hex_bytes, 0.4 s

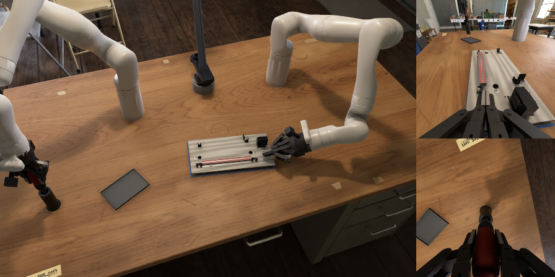R -535 931 610, 0 100 -1, -100 0 3, 32. L 223 1055 801, -91 41 -1, -1 -1 100, 0. Camera 1109, 0 77 63, 100 0 0

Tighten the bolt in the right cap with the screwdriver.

7EA7B249B7F77FA82EFFF800800800800800800FFF
